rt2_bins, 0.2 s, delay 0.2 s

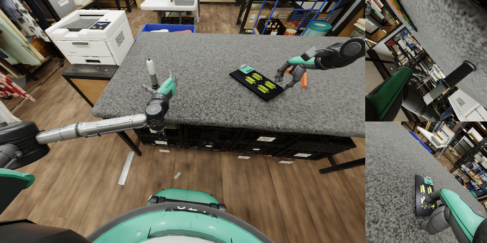R 593 -350 164, 0 0 -100, 99 17 0, 34, tips 15 23 124, 24 71 126, 7 71 125, -10 40 66, -21 39 60. L 551 162 162, 75 65 -10, -64 76 14, 96, tips 15 12 123, 21 -106 124, 4 -106 125, -13 -107 121, -27 -102 103. Base. Camera 136 8 511, 55 7 -83, 10 -99 -1

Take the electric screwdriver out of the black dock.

0 128 128 128 128 128 128 165 128 128 128 128 128 128 128 128 128 128 128 128 128 128 128 135 133 128 128 128 128 0 128 128 128 128 128 128 128 128 128 128 128 128 128 128 128 128 128 128
